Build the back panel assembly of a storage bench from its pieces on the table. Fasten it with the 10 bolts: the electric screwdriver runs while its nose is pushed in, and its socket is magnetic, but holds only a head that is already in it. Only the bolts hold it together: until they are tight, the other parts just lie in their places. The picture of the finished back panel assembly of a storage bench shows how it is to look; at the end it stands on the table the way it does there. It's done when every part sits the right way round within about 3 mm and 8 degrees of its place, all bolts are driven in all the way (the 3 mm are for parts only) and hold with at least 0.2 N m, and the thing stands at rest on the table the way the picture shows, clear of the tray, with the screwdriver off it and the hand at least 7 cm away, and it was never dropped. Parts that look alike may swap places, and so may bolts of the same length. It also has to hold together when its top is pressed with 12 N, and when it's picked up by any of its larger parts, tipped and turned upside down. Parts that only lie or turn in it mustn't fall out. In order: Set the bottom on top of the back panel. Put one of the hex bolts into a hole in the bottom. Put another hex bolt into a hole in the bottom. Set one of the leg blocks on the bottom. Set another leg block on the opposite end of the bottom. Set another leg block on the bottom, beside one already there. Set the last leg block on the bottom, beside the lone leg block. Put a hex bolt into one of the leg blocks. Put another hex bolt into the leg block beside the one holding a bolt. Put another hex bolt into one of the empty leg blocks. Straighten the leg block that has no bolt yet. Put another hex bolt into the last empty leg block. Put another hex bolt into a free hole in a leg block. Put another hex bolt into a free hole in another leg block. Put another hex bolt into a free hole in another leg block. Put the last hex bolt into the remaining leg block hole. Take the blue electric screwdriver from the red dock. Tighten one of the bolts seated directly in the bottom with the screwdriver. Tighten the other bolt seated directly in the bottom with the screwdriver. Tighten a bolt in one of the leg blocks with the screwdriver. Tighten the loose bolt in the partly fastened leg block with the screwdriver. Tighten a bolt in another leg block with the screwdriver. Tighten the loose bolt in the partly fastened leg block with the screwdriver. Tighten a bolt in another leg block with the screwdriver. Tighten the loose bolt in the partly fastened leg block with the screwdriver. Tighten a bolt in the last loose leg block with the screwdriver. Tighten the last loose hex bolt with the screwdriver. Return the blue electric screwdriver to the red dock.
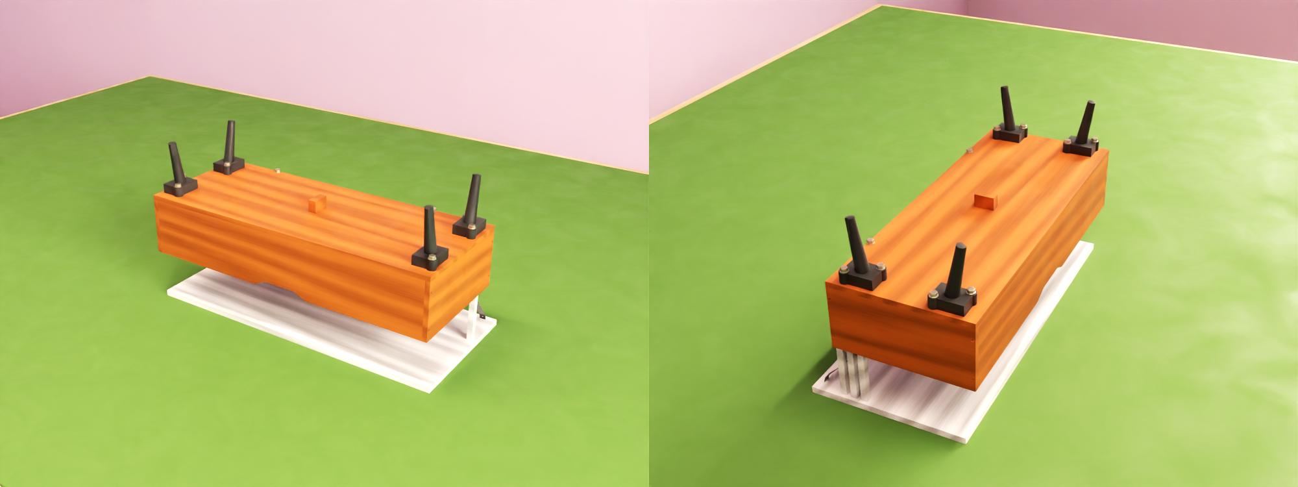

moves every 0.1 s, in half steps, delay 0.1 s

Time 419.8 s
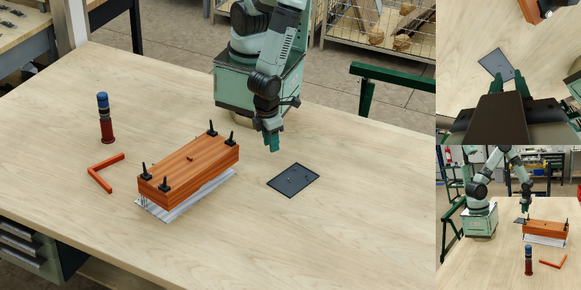C537 R542778618517598507457501590028e554650648

R521510506512468481500
R521510506513470483500
R521512508513468483500
R516510509513468485500
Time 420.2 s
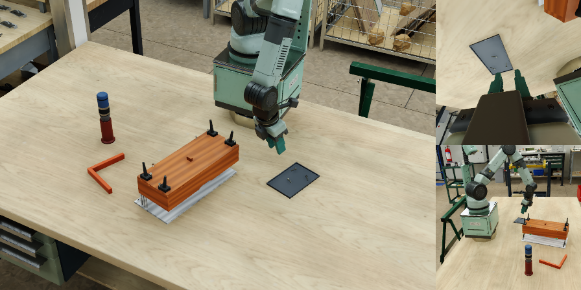C537 R547780619527594522437500578028e550655642

R514508508514468488500
R514508508516466488500
R514508508514466489500
R512510508513466491500
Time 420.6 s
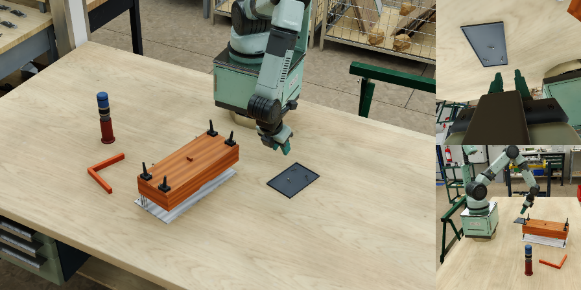C537 R550782620529588538420500560028e550661637

R510508509514466494500
R510508509514464494500
R510508509514464494500
R510508509512464495500
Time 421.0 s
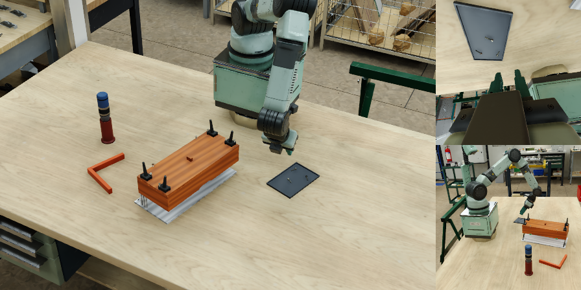C537 R552784622522581554407500538028e552668634

R508508509511464497500
R507508506511464499500e533532495
R507508506511464499500
R507508506510464501500
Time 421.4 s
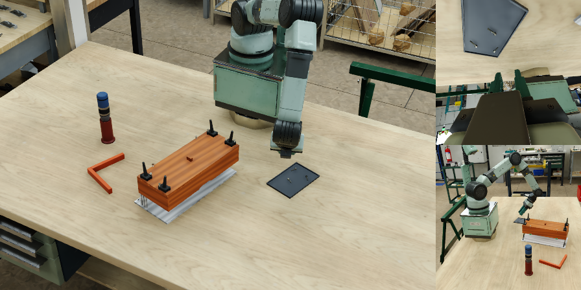C537 R554786624508576565401500511028e557675632

R504508507510464501500
R504508507510462501500
R502508507510462503500
R505506506508462502500
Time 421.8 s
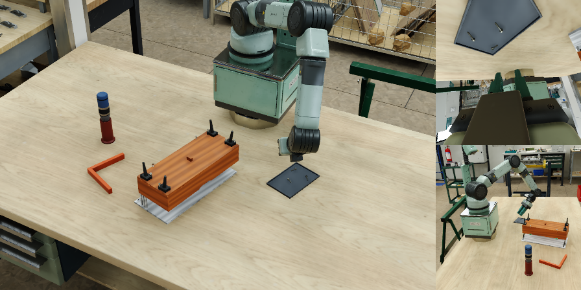C537 R555787625489570570401500484028e564680632

R503506505508462502500
R501508502507464504500
R503508503507464504500
R503506503505462504500
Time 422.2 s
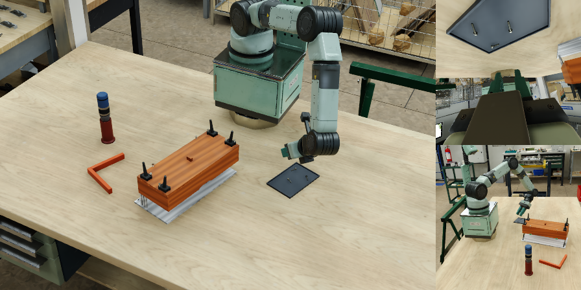C537 R556789626468566568410500457028e571684634

R501506502505460504500e543512523
R501508502505462504500
R502508501505462504500
R502506501503464503500
